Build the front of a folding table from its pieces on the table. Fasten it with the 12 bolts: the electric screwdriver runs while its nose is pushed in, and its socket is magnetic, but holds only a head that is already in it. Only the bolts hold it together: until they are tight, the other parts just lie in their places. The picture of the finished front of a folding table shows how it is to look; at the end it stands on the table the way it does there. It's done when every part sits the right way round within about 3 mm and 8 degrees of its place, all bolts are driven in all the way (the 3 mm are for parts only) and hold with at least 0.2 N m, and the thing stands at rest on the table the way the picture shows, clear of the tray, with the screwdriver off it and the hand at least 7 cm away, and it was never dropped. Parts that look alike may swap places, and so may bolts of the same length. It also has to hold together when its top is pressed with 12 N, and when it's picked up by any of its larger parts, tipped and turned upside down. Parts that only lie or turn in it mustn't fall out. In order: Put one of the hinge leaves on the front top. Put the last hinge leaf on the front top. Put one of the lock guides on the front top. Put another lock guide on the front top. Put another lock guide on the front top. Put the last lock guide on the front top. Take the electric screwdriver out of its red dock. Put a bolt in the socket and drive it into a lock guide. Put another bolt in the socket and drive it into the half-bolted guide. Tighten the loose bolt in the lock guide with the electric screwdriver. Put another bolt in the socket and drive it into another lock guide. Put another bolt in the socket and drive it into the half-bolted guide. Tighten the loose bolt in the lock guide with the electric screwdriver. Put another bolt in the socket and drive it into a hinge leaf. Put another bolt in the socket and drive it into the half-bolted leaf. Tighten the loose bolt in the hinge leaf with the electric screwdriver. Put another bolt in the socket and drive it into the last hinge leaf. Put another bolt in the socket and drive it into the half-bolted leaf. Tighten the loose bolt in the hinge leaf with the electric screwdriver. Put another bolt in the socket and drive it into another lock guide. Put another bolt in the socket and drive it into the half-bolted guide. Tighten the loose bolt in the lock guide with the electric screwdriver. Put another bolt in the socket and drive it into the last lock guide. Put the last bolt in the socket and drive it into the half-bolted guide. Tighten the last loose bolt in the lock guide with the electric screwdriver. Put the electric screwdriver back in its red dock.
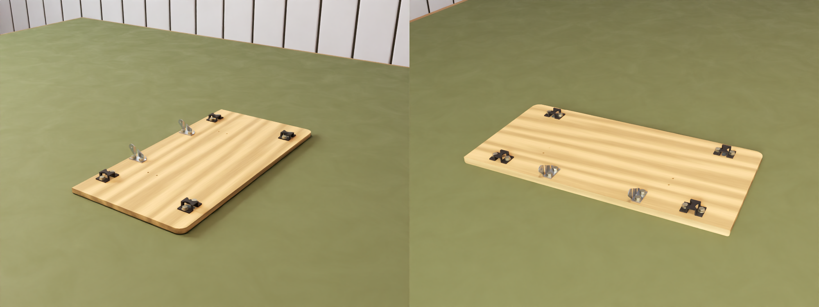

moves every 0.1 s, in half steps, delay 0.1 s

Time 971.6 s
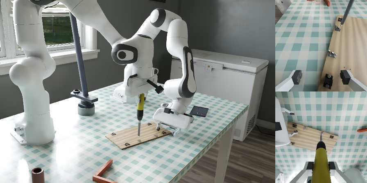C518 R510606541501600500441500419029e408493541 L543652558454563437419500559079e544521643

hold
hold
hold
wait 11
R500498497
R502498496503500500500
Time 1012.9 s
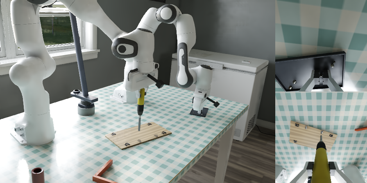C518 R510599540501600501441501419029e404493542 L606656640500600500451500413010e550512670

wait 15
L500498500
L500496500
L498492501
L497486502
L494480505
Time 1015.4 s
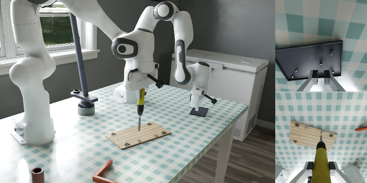C518 R510599540501600501441501419029e404493542 L602652642500600500451500413008e546508672

hold
hold
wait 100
L500504500
L500518500500502500500
L500528500500504500500e524518500
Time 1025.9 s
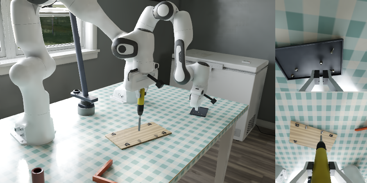C518 R510599540501600501441501419029e404493542 L602652643500600500451500413006e546508672

L498522501
hold
hold
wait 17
L500502500
L500502500500500500497
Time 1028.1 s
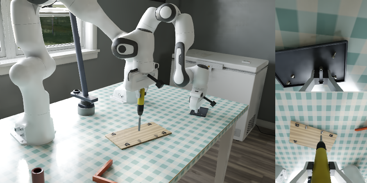C518 R510599540501600501441501419029e404493542 L601656643500600500449500414006e549511672

hold
hold
hold
L500500500500500500497
hold
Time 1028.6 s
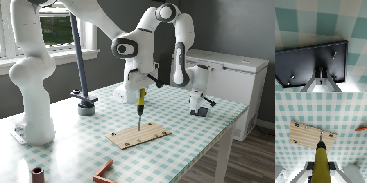C518 R510599540501600501441501419029e404493542 L601656643500600500449500414002e549511672

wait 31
R501498502 L500498500
R502496503 L500494500
R507494510500498500500 L500490500500498500500
R516490518 L499484498498494501500
R526484533500496500500 L498482497498488504500
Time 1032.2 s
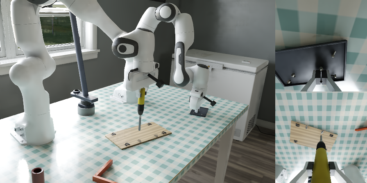C518 R511598541501600501441501419029e404493542 L601655643500600500450500414002e548510672

R536476550500492500500 L493482493497480507500
R547470565499490498500 L489486488497472510500
R554466575499490498500 L485488486497468510500
R559464578500490500500 L484488484498466511500
R560466580502490499500 L483488483497466512500
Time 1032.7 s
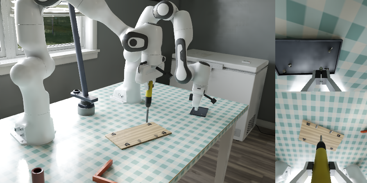C518 R521592555501600500447500415029e411494542 L599651641495600497469495405002e545507674

R556470575502490499500 L482490481497466512500
R549472565500490497500 L482492481499464513500
R539478554499492498500 L482492481499464513500
R527484537 L480492480499466513500
R519490526502498499500 L480492480501466514500
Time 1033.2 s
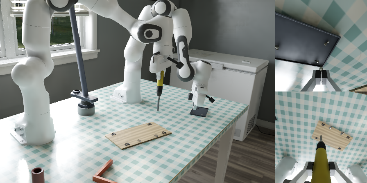C518 R534585573501600500454500411029e423498544 L594648636485599492502492400002e543506674

R511492515502498499500 L482490478502466513500
R506496508 L482490481502466513500
R502496503 L480492480503466515500
L480496480503466515500
L482494478503468515500
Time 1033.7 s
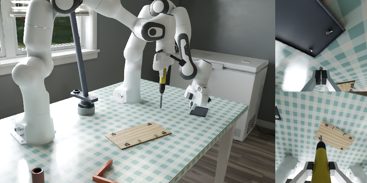C518 R537583577501600500456501410029e426499545 L589646630477596487535496406002e541505673

L482492481504468516500
L482492481504466516500
L482494481504466516500
L482494481506468515500
L482492481507468517500
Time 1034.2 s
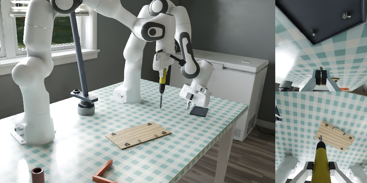C518 R537583577501600500456501410029e425499545 L584645625468593482562506422002e540504672

L480492482507468517500
L480494482507468517500
L480494480508470519500
L480494480508470519500
L482494478510470517500
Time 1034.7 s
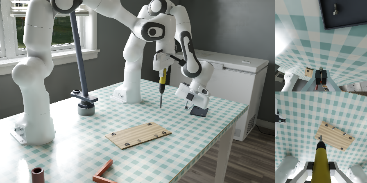C518 R537583577501600500456501410029e425499545 L579643620459589478580523445002e539504671

L482494478510470517500
L482494478511470519500
L482494481511470519500
L480494482511470519500
L480494482511470519500
